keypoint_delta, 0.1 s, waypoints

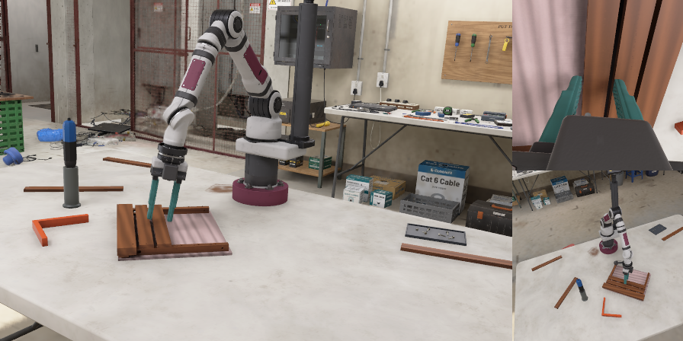R -211 420 1229, -16 99 -5, -95 -17 -25, 37. Camera 468, 1 24 97, 100 -5 0

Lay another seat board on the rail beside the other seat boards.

R503488502501501499500501500
